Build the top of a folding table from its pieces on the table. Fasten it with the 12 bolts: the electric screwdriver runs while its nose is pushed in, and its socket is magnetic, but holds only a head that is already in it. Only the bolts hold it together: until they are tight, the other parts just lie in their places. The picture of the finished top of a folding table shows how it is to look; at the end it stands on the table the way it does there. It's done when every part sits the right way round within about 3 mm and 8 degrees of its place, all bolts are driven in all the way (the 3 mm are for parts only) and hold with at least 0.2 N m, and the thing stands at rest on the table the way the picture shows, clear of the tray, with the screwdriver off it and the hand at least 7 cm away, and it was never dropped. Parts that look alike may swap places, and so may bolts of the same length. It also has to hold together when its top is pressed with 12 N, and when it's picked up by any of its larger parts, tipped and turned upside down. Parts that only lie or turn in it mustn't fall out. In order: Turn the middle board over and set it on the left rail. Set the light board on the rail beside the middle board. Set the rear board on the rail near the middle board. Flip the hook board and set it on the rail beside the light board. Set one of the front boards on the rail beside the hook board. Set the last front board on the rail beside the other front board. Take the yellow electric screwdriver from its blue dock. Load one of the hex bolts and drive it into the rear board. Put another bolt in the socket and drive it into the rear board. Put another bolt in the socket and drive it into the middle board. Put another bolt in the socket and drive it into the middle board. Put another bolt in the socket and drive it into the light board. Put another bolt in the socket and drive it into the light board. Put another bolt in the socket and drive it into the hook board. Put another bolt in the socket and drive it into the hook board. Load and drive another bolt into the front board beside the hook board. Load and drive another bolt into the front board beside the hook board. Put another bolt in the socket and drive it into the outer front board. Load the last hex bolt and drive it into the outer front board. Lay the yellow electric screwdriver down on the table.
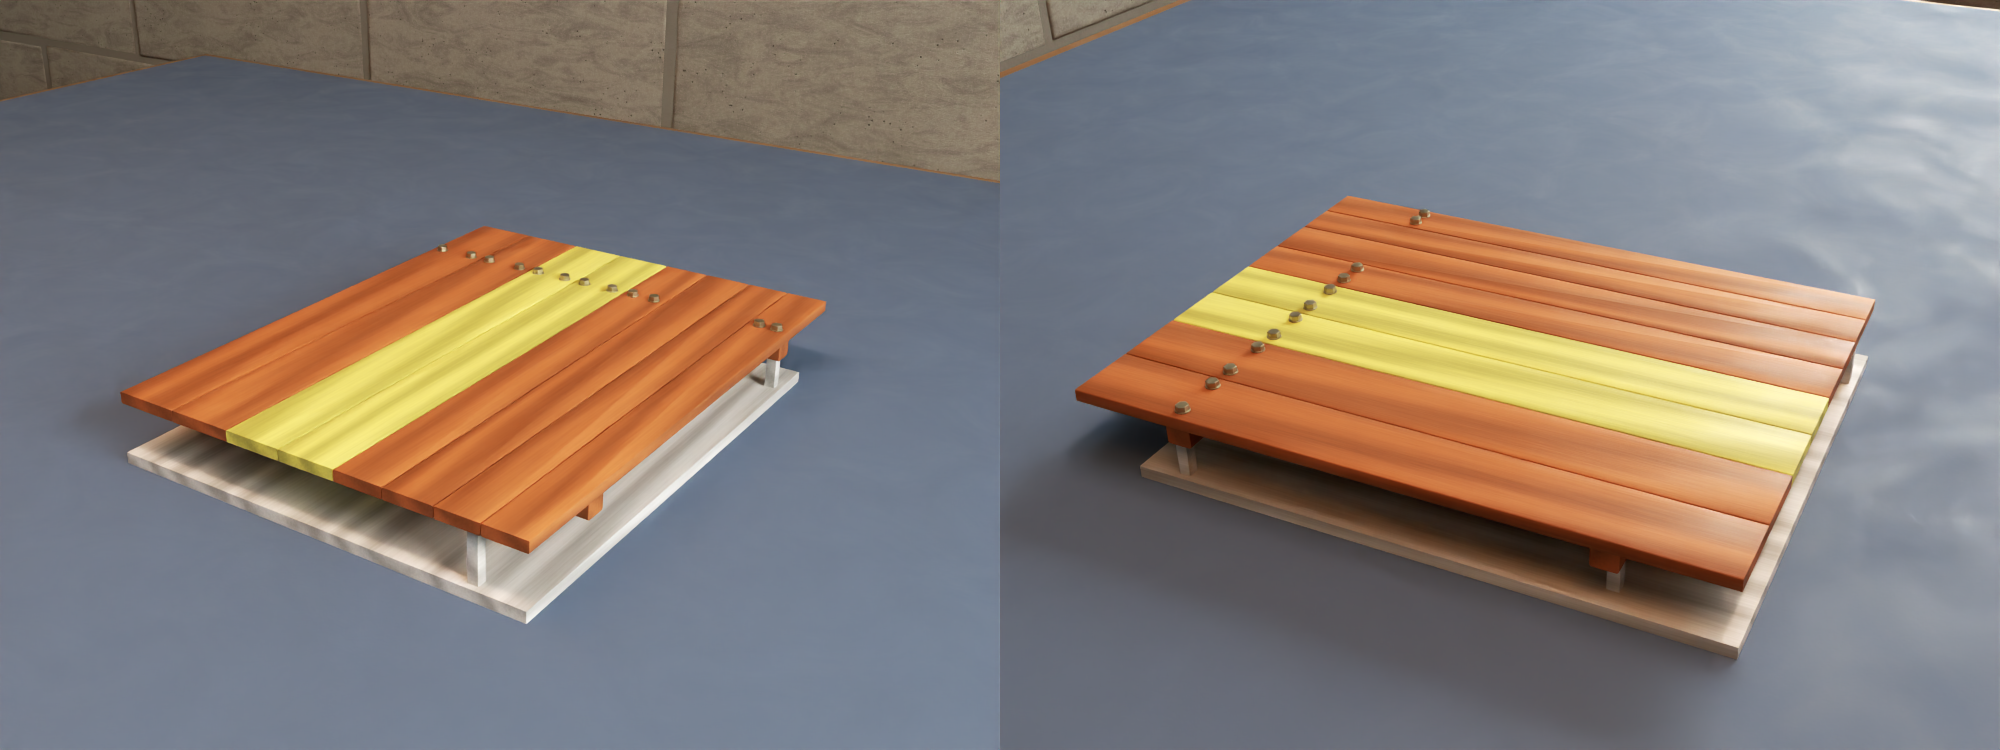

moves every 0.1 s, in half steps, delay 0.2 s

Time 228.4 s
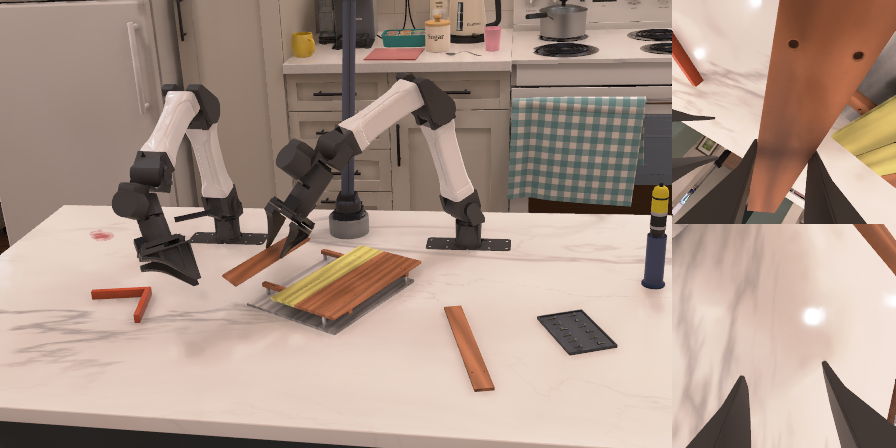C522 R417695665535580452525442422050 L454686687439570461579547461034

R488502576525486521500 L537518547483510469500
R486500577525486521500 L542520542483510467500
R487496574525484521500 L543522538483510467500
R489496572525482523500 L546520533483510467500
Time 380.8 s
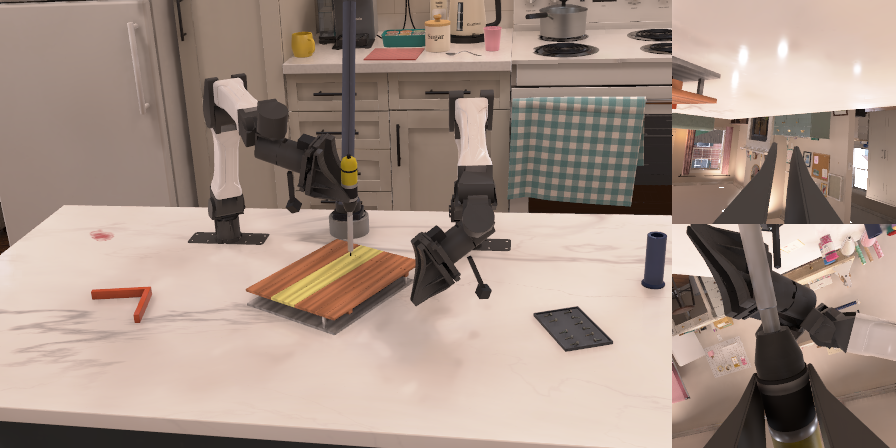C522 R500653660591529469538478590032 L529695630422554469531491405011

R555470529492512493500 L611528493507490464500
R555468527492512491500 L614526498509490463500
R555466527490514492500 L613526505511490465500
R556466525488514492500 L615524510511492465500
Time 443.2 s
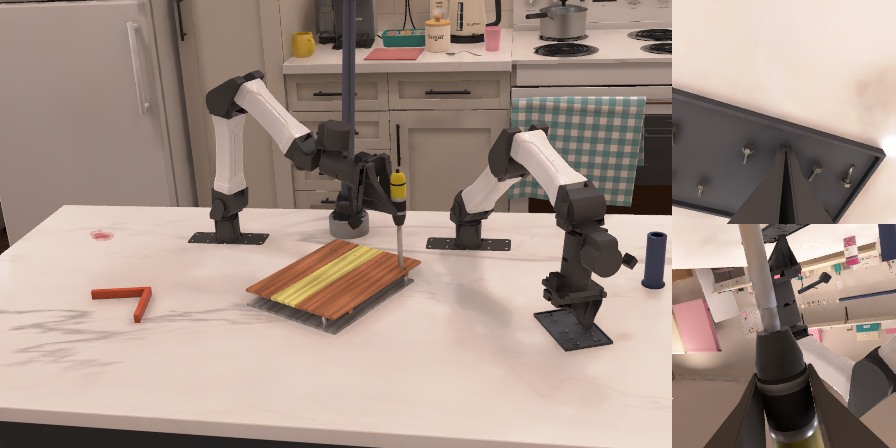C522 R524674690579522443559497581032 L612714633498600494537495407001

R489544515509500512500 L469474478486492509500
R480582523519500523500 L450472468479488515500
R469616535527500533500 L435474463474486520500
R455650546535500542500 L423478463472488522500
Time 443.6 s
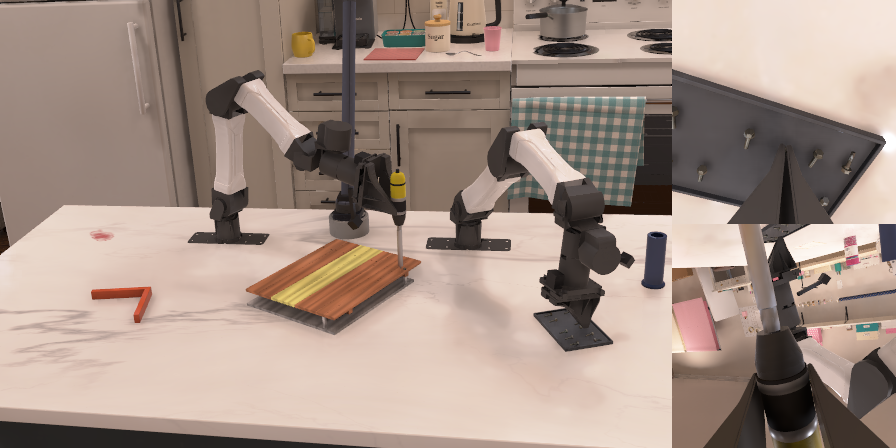C522 R524675690579522443559498581032 L609712631495599491540494409001

R439682558544500552500 L415480467475488526500
R424712567552500563500 L414482469477490527500
R415726573557500566500 L410482472478490529500
R418726575559498565500 L406480479478492531500
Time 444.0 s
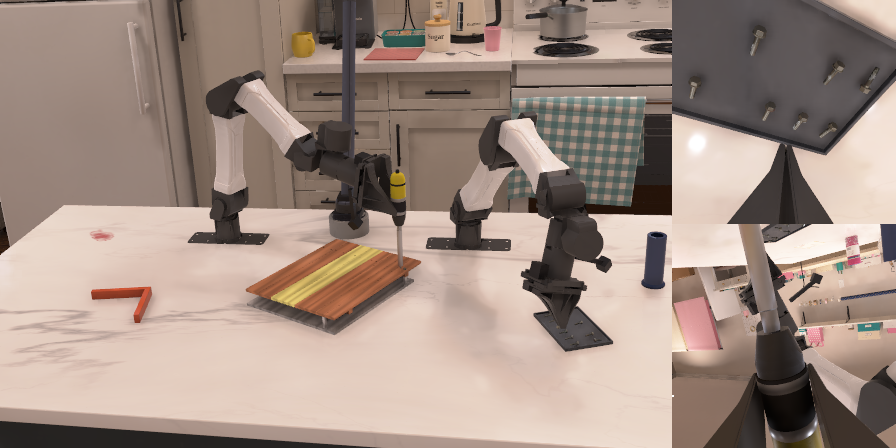C522 R524676690578523442560499580032 L595709624482595473549485414001

R418726577 L404478484480492533500
L403478486483494534500
R418726577 L402480490485494536500
R418726575559500567500 L400484499485496536500
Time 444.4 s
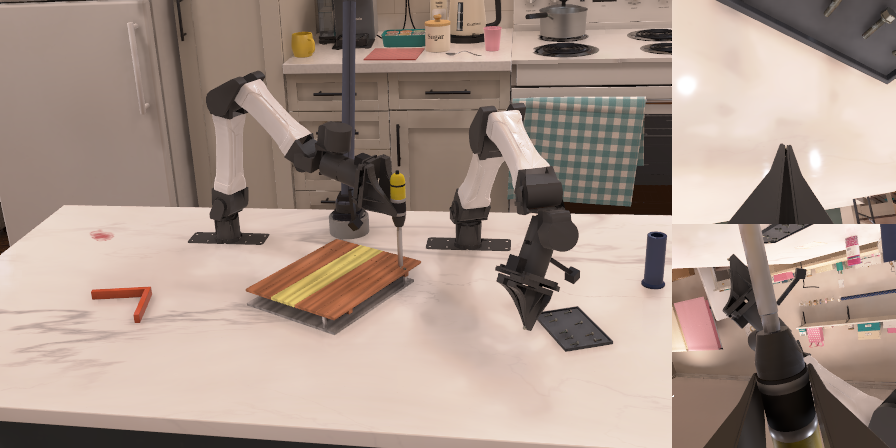C522 R523677690578523442559499580032 L577706620465584459558485420001

L401484507488496537500
R415726573 L406484512489498537500
L409480515489500537500
L414478520489500537500
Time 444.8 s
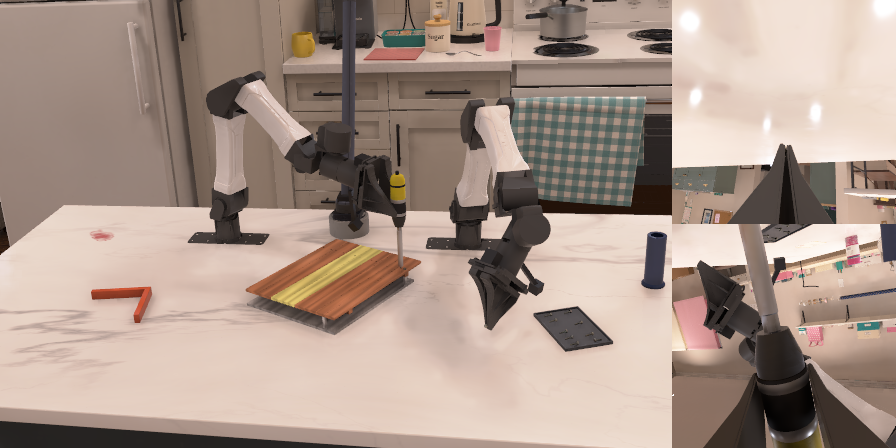C522 R524677690578523442559499580032 L557704619447569451563493423001

R416728575 L421474525491500537500
R415728573 L431468531492502539500
L442464535492504539500
R418728575 L451462537489506537500
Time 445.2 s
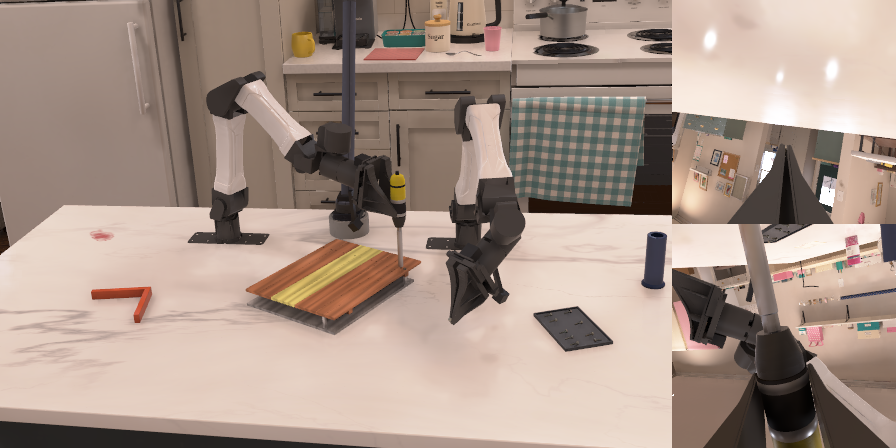C522 R524678690578523442559499581032 L541700623432551447564505423001

L455458540489508535500
R418730575 L459454546489510535500
R417730573 L464450551491512533500
L471452557492516530500
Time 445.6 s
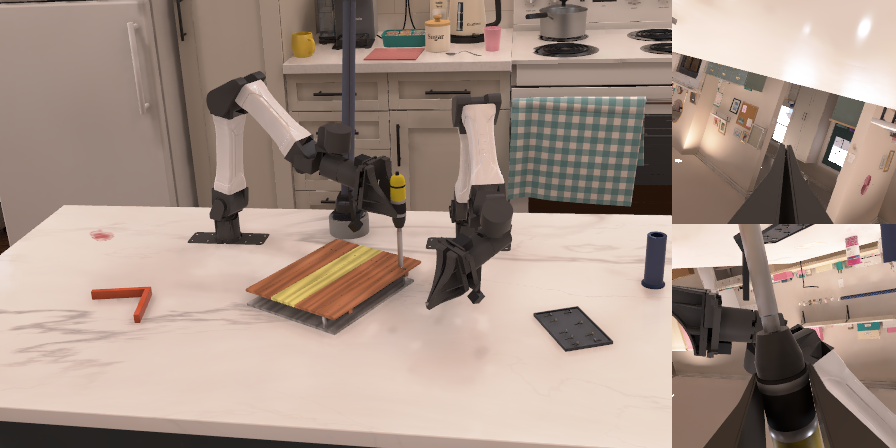C522 R523678690578523442559499580032 L531694629420529447559516421001

R420730574 L481460553493516524500
L485472544493514516500
R415730571 L492482530496508509500
hold
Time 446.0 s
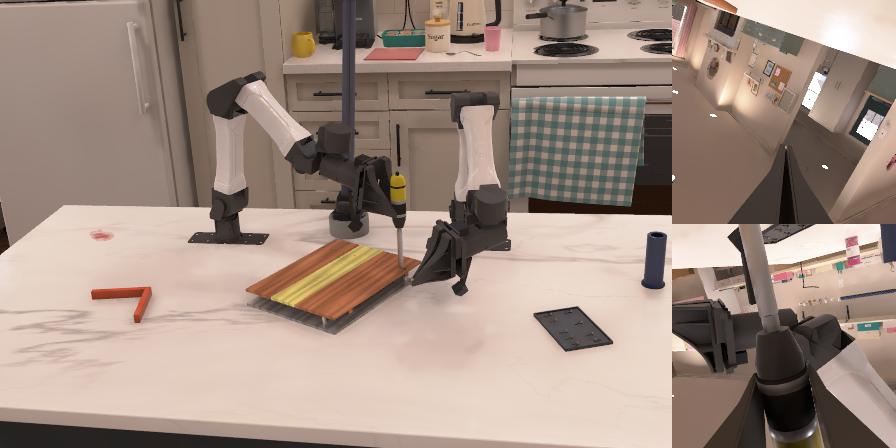C522 R523678690578523442559499580032 L526686638413511452549523416001

L499496506
hold
hold
R417732573
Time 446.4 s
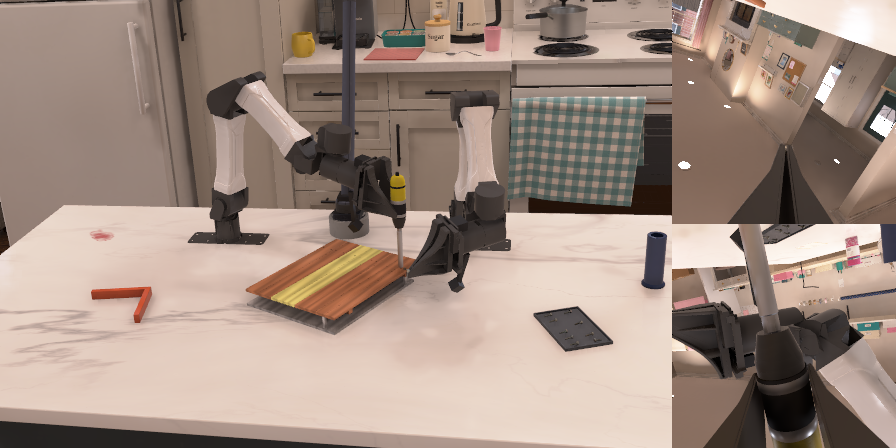C522 R523678690578523442559499580032 L524684643410505456544524413001

hold
R415730573
hold
R415732571
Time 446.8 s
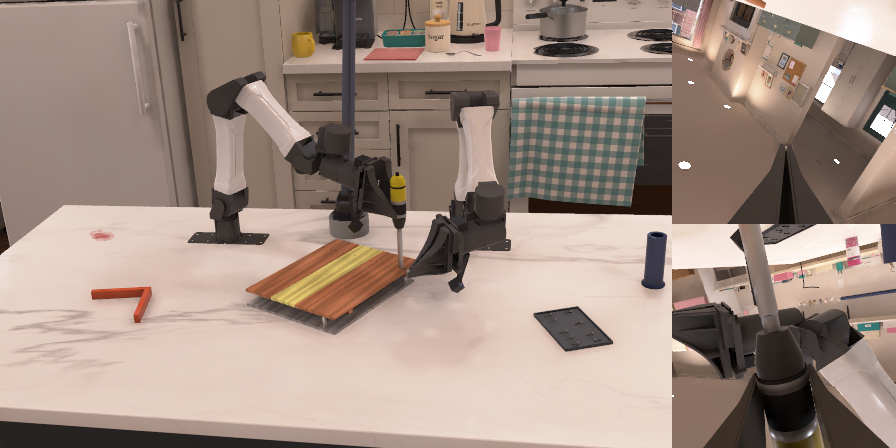C522 R523678690578523442559499580032 L524684643410506456544524413001

hold
hold
R416730577
hold
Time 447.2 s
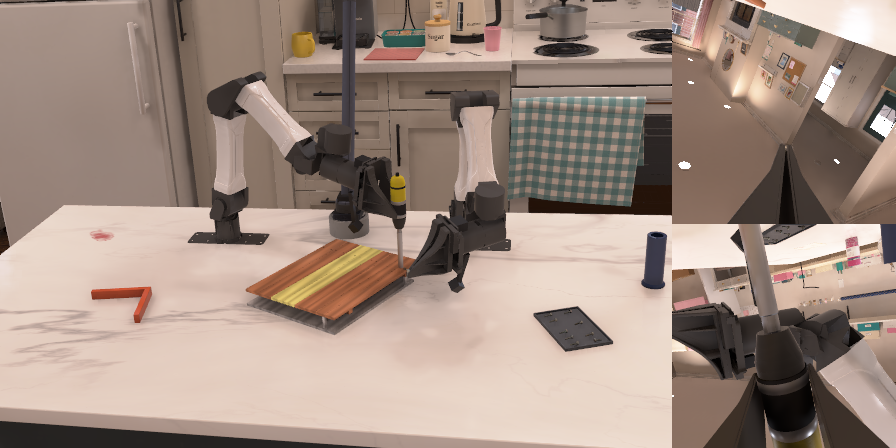C522 R523678690578523442560499580032 L524684643410506456544524413001

hold
R415732573
hold
hold
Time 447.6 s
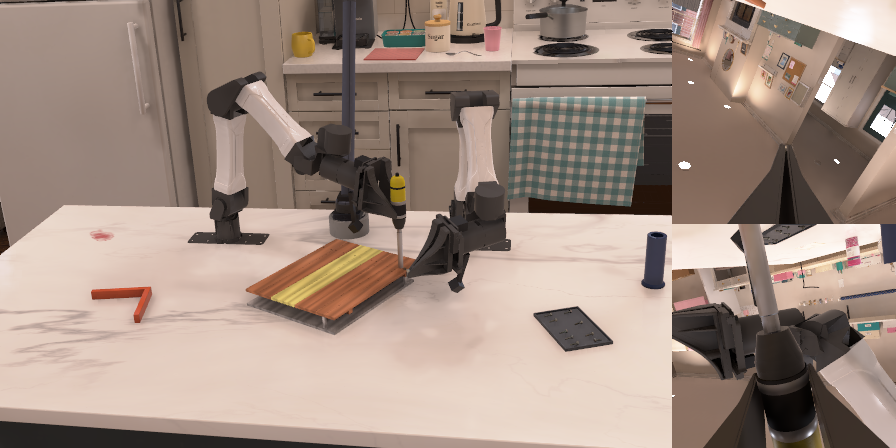C522 R523678690578523442559499580032 L524684643410506456544524413001

R422718568556500564500
R439690558548500553500
R455658548540498545500
R469626535532498536500
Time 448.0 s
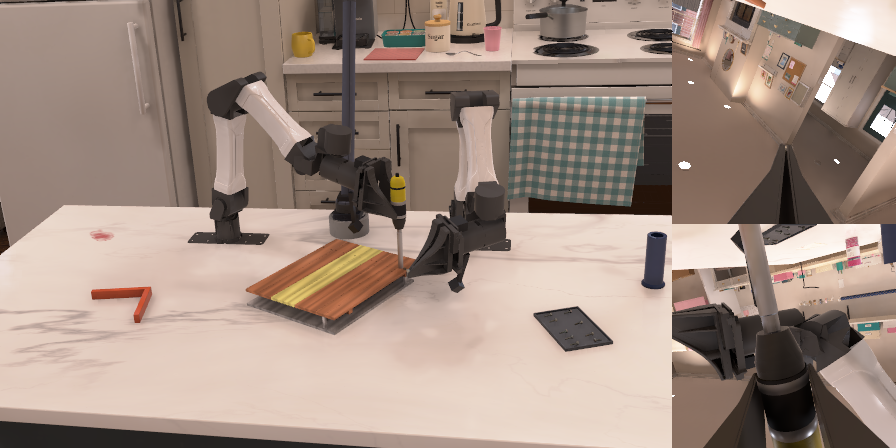C522 R523678690578523442560499580032 L524684643410506456544524413001

R480594523524500526500
R490558512515502515500
R499528504508500507500
R506502499502500500500
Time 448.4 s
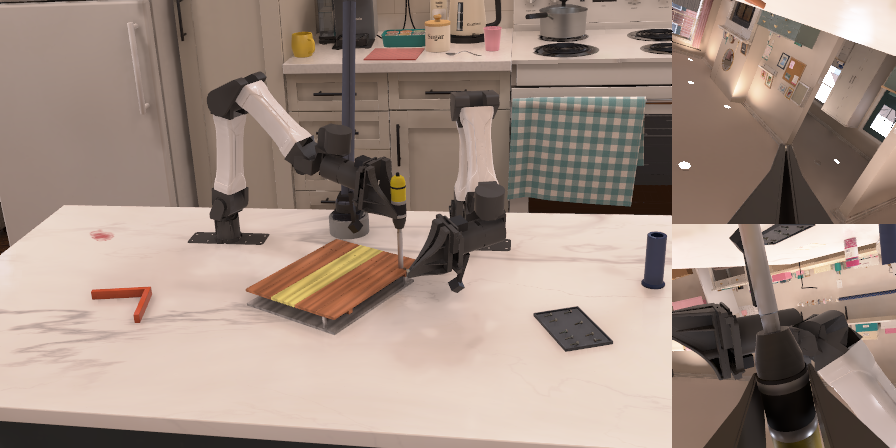C522 R524677690579521443559499581032 L524684643410506456544524413001

R509486496499500494500
R509486496497500495500
hold
hold
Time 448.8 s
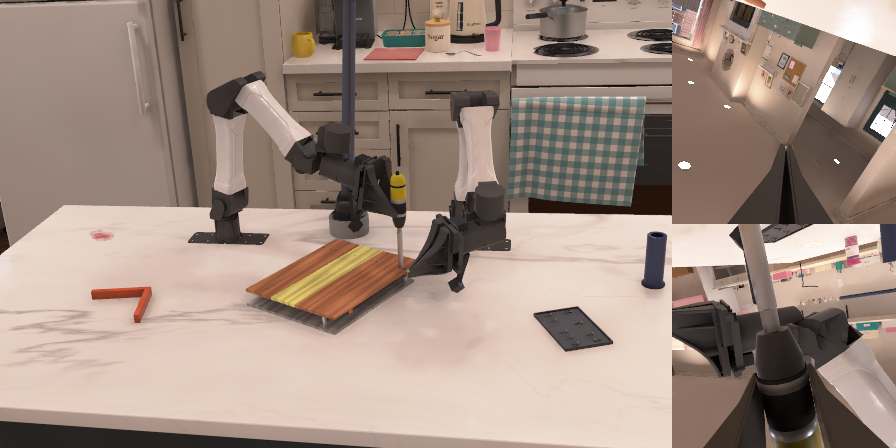C522 R524676690579520442559499580032 L524684643410506456544524413001

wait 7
R510484492501500496500
R509484486507500496500
R510484479516500497500
R510486471524498497500
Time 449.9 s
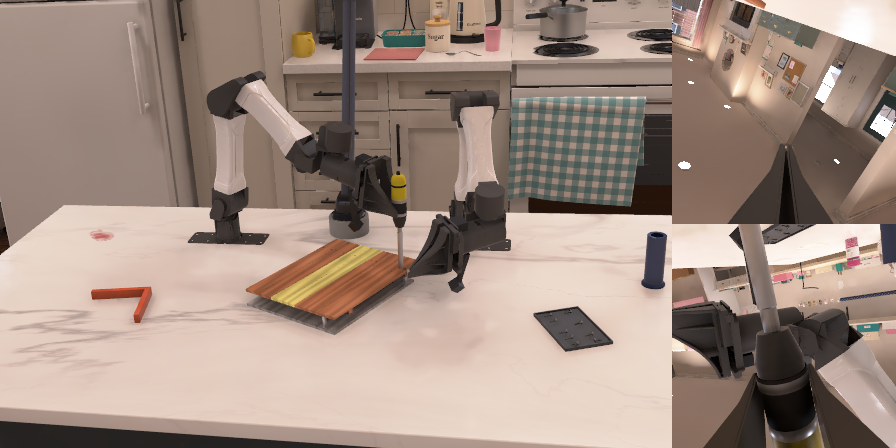C522 R524676689578522442560498580032 L524684643410506456544524413001

R513488465528498498500
R514488460530500498500
R514486458529500494500
R516480458527500492500
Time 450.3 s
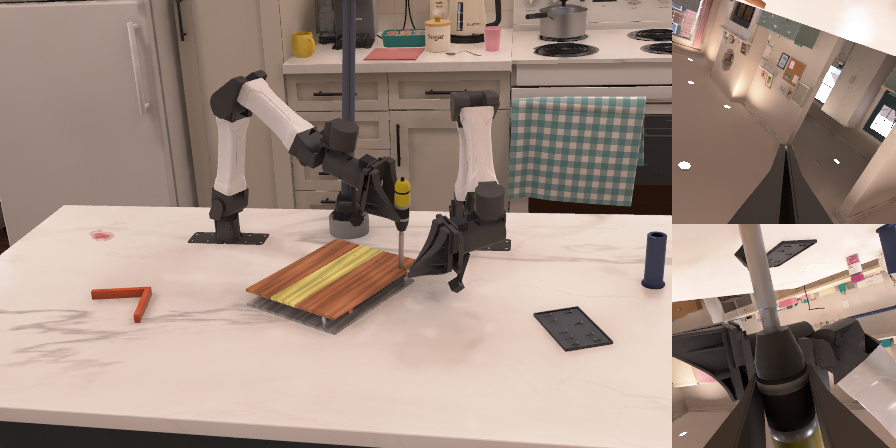C522 R525676684578534447560486579032 L524684643410506456544524413001

R518474457525500491500
R520466461518500488500
R522450469506500482500
R524434479493498479500
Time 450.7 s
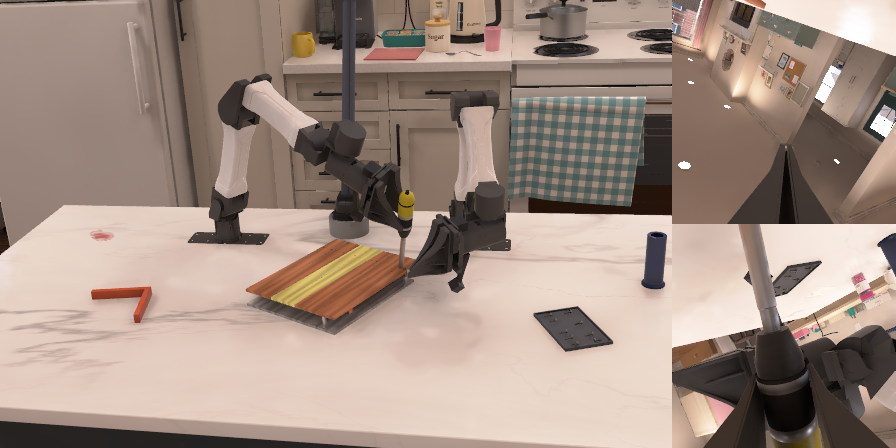C522 R525678678577547456561470574032 L524684643410506456544524413001

R525428482
R526430486484498481500
hold
hold
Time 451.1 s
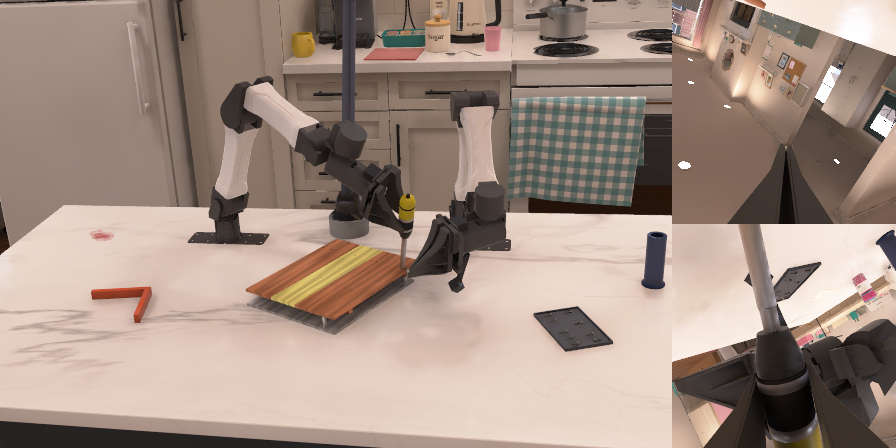C522 R526677676578547458560465572032 L524684643410506456544524413001

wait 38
R516442488
R516438488
R518430488485498485500
R513406475478502484500
R508382461472504483500
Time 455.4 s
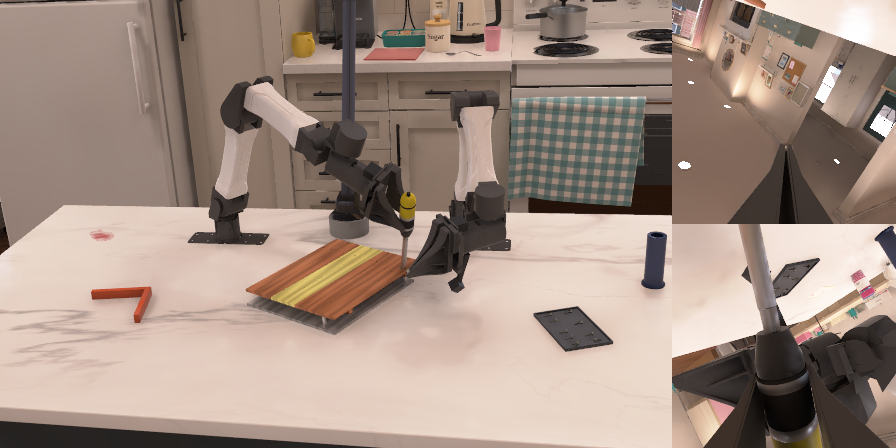C522 R526676676578546458560465572032 L524684643410506456544524413001

R496364444464508483500
R484356426456512485500
R477354413452516486500
R478356408450518488500
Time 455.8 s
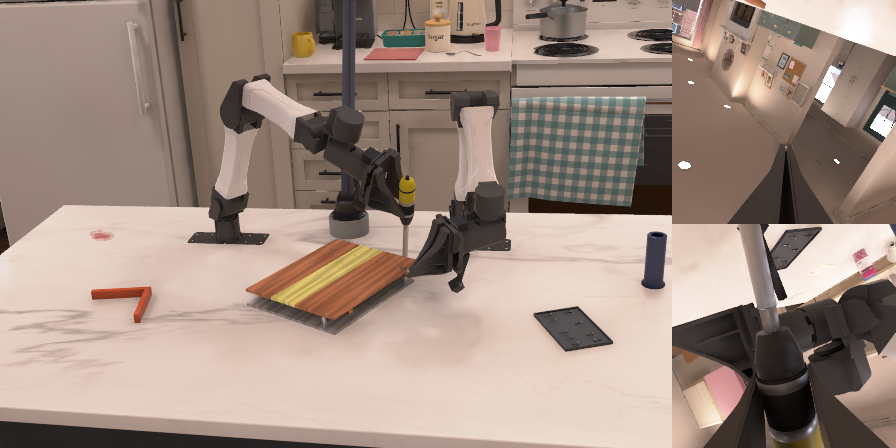C522 R525665669577541451562472573032 L524684643410506456544524413001

R487368402450520488500
R495382401453520490500
R501408410459516490500
R505428425463514489500
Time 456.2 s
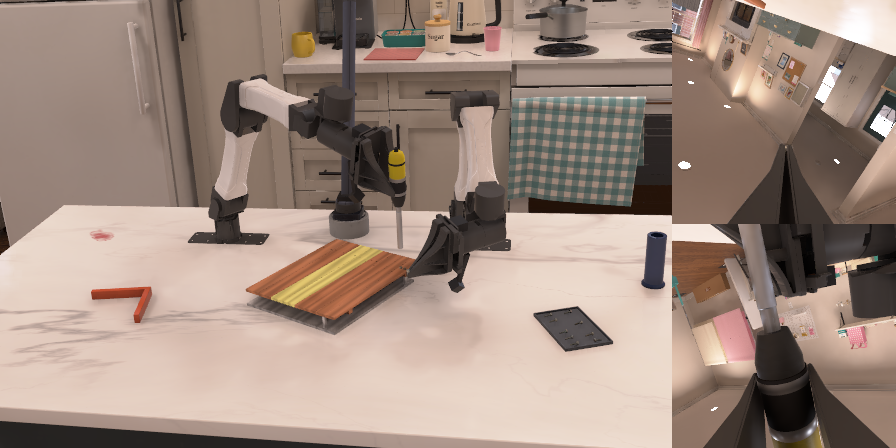C522 R521650652570527434571489570032 L524684643410506456544524413001

R504442452471510490500
R502442473475506489500
R499434486
hold
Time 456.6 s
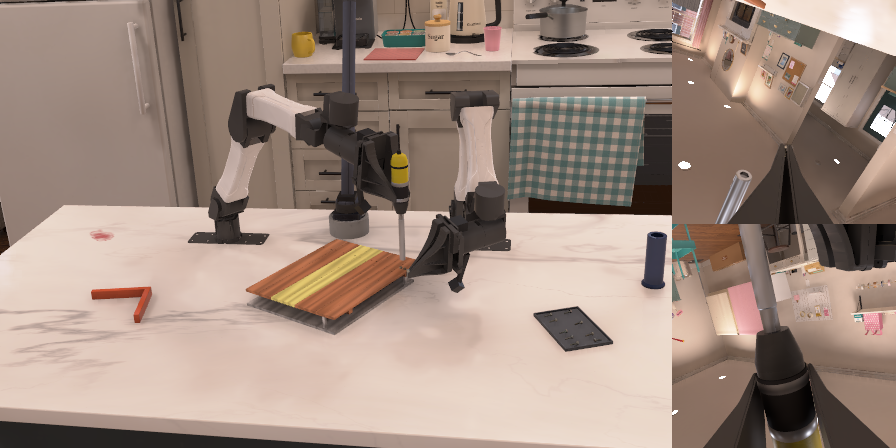C522 R521649641564521426576497565032 L524684643410506456544524413001

R498430490
hold
hold
hold
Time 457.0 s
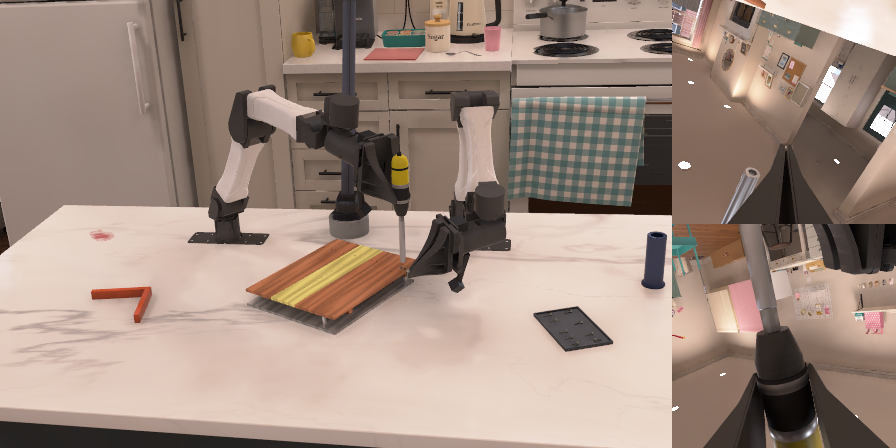C522 R521649641564520426576498565032 L524684643410506456544524413001

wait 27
L497492505503500503500
L490486508512500508500
L490484510519500512500
L488486513523502513500
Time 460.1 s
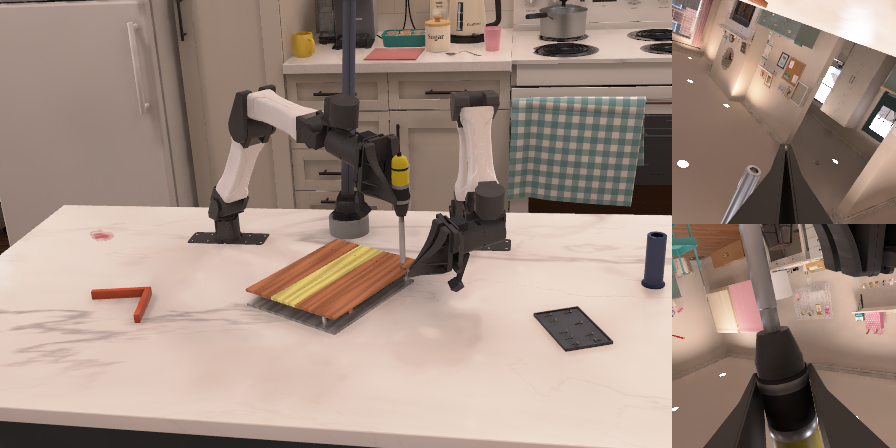C522 R521650641564520426576498565032 L523683643410505457543526414001

L492486512521502512500
L495484507
R498430492 L497482505
R499432494 L497482503
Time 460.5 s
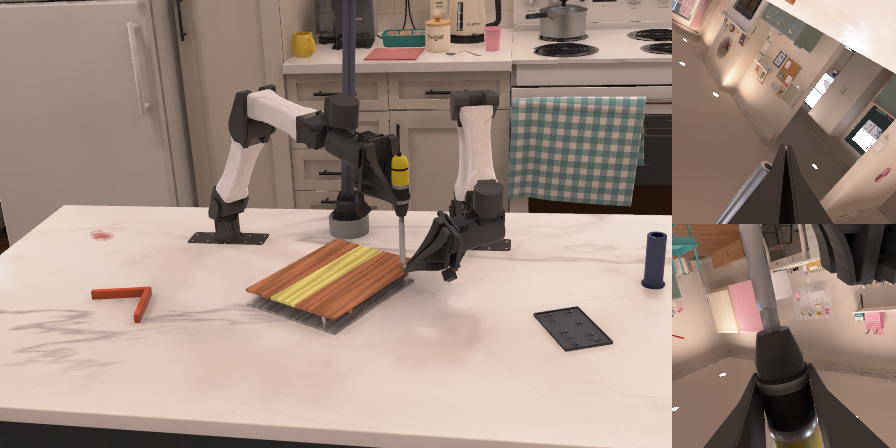C522 R521650641564520426576498565032 L522682645410504457540541418001

R499436494 L498484502
R497444495485500489500 L500486502
R500446498
R497446497486502491500 L491486498
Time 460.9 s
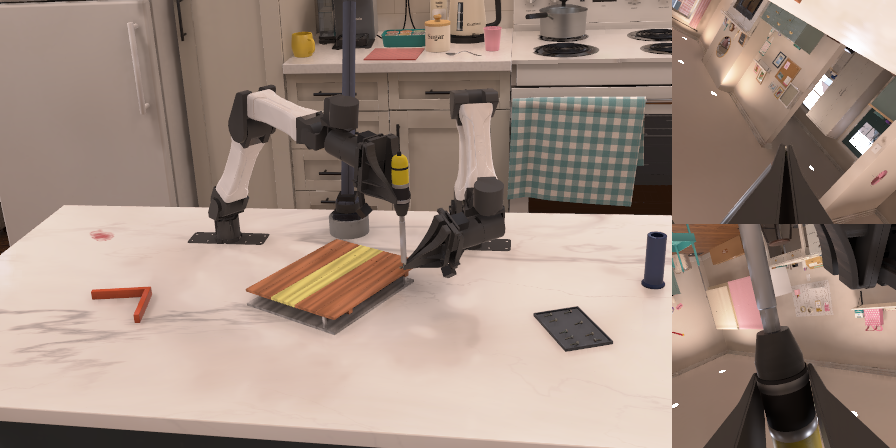C522 R521649640564519425576498565032 L522680646410505457540543419001

R495450495488502492500 L491486498494500501500
R493452495 L504488501
R497454497 L507488505
R497458495489502494500 L495488505494502499500
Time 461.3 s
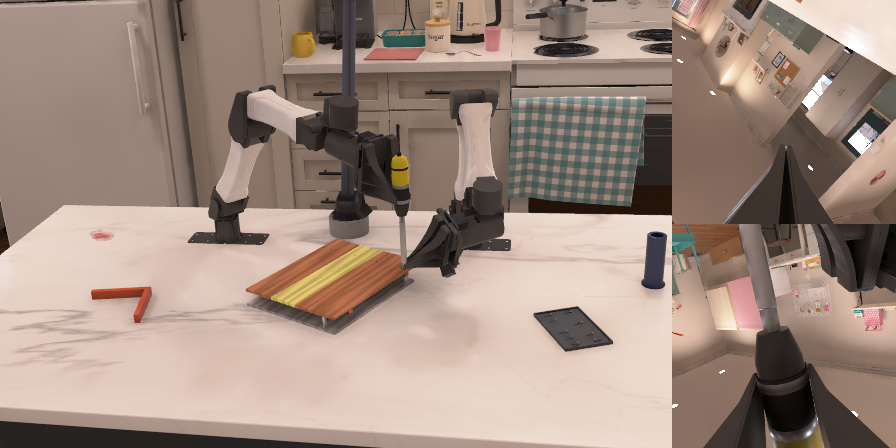C522 R521650640564519425576498565032 L522680646410505457541544420001

R495456495 L491484506492502500500
R495458495491502494500 L497484507
R497462495 L499484506485502499500
L497484503472502492500
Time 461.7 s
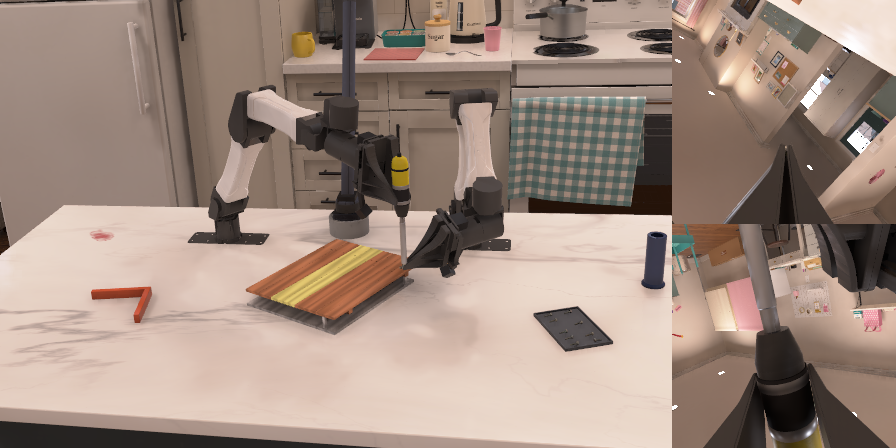C522 R522650640564519426576498565032 L522680646410505456541543420001

L494484499460502486500
R494460493 L498484498457502482500
L498484498460504484500
R497464495489500494500 L498484500465506487500
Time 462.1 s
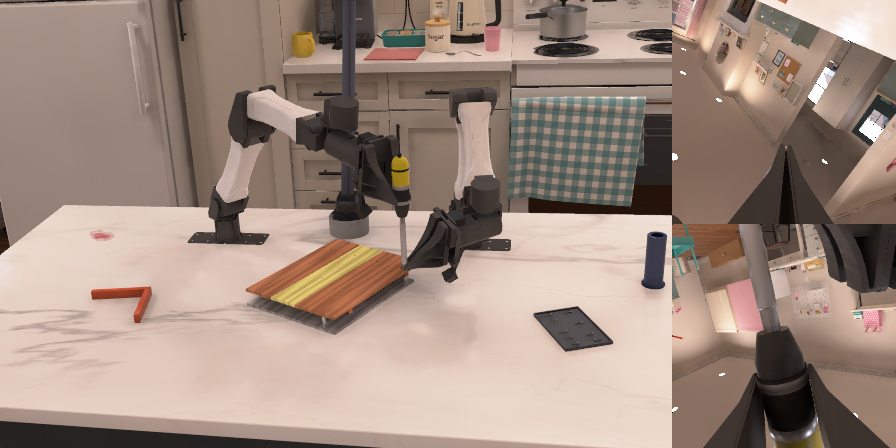C522 R522650641564520426576497565032 L522681647411505455544531416001

R495466495489498496500 L496482501469508490500
R495464495491496496500 L496480501472510492500
R495464495491494494500 L496480501476512493500
R495462495489492494500 L495480497483514496500
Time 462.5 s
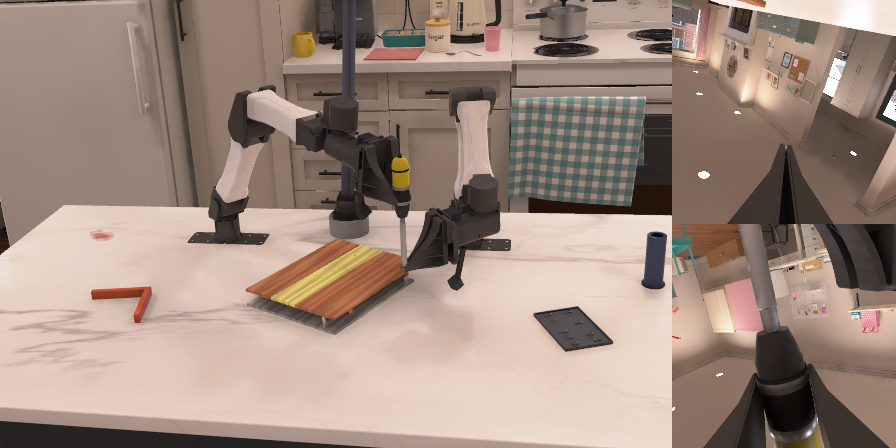C522 R522650641565520427575498566032 L522681646410505456544510411001

R497462495489496494500 L493480497490510500500
R497464495491508496500 L495476497490498502500
R496462493491516494500 L498472498489488504500
R492462491491522496500 L502474500489480504500
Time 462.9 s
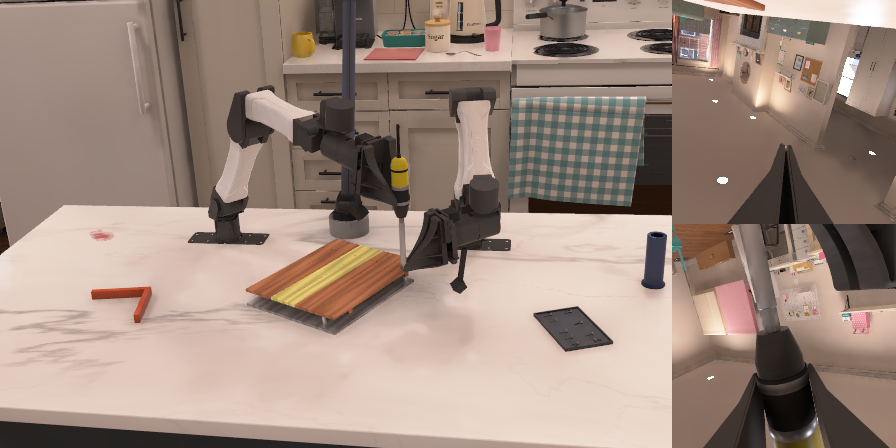C522 R522651641568520429572498569032 L522681646409506460541503409001

R492466491491524496500 L502474502491480504500
R492464491489524496500 L500474500490480502500
R492464491489524496500 L498472498491480504500
R490464492491524496500 L499476496491480504500
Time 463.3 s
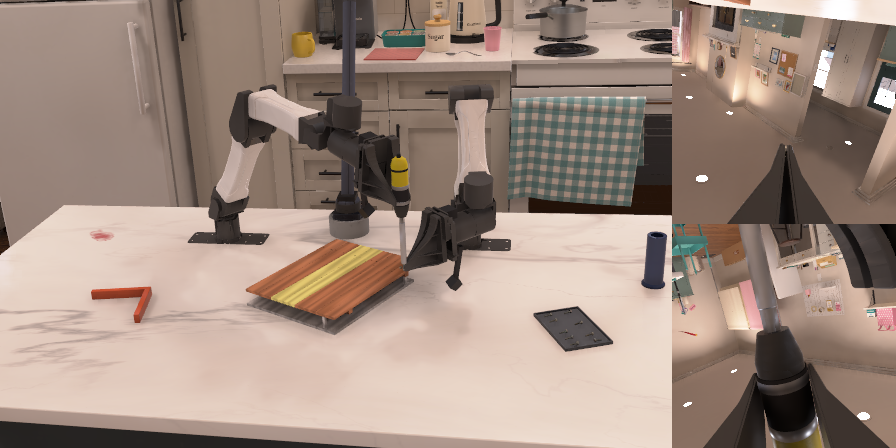C522 R522650641559520422580497560032 L522680646415504448552503415001

R492464491491518496500 L501480496
R494464491491504494500 L507484492492500500500
R496456493488496492500 L509492494496506499500
R501440494483496489500 L505500495500504500500
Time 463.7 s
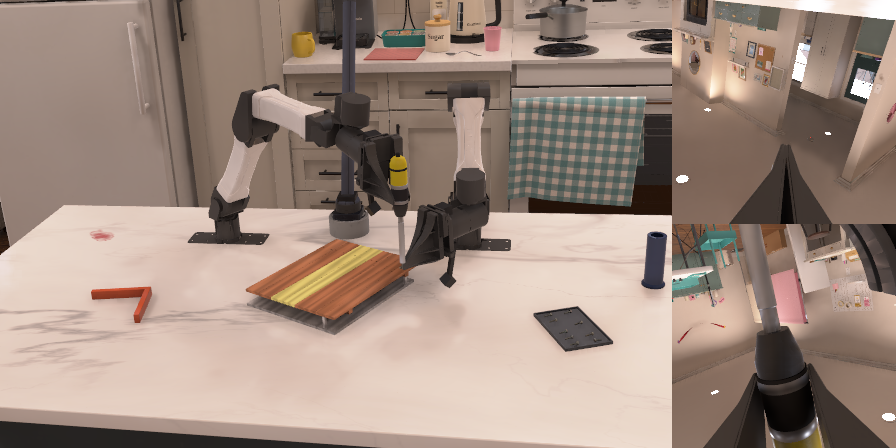C522 R521650641550520416586498550032 L522679646420503440560503420000

R497424495481500488500 L503506495502502500500
R494408493476502485500 L502512498506500499500
R494400493476502483500 L502516498
L504516499
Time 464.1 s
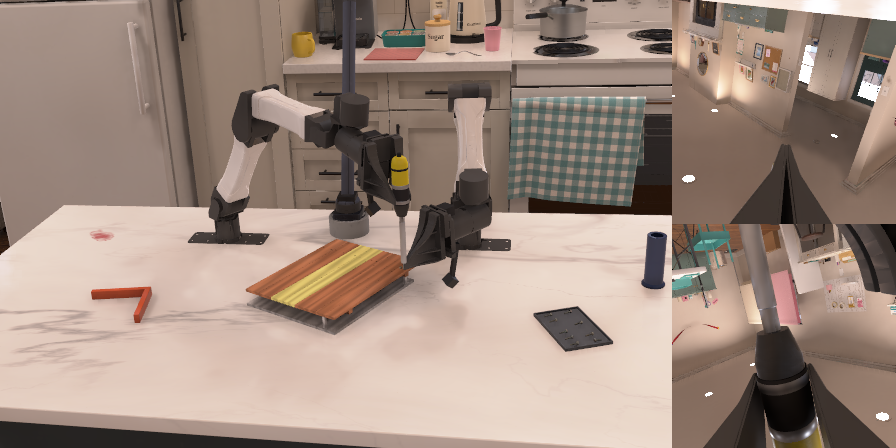C522 R521650640552520417585498553032 L523680646418503443557503418000

R497398495 L506516499
L504516499508498498500
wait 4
L504516499
hold
hold
R497402495 L504512499506498499500
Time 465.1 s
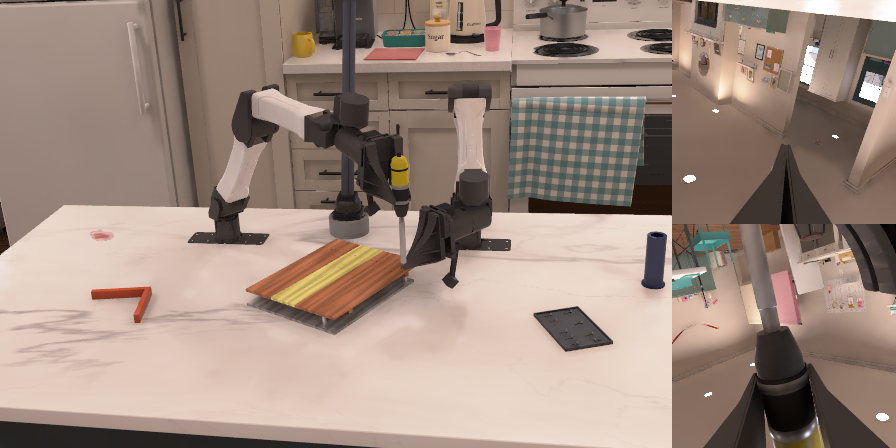C522 R521650640552520417585498553032 L523680646418504443557503418000

R500412498480500484500 L504504499502500500500
R500420498483500485500 L505502497500500500514
R495420495 L502502498500500500513
L502500498
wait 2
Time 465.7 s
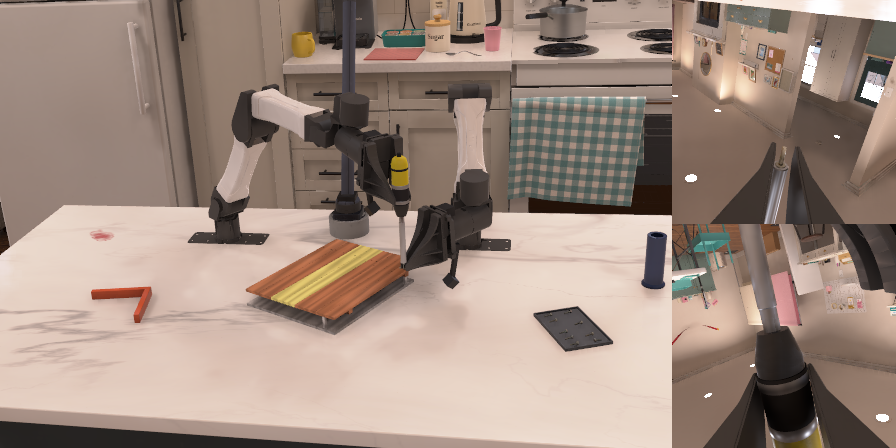C522 R521650641552520417585498553032 L523680646417503444556503417012

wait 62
L506500501
L513502505
R499418496 L524506509504498501500
R499416496 L535506509506496501500
R499414496 L536504488513490503500
